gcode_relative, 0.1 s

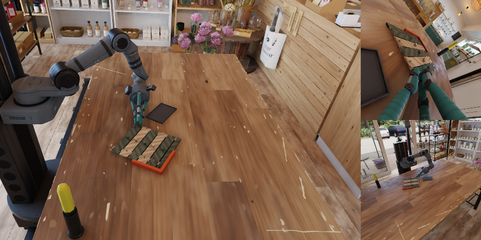R 539 -84 33, 2 -96 -27, 5 -27 96, 9. Base. Camera 624 -1090 802, 9 80 -60, 100 -6 6

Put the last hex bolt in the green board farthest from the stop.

G91 G1 X0.0 Y-0.1 Z-1.2 A0.0 B0.0 C0.0 S8.3
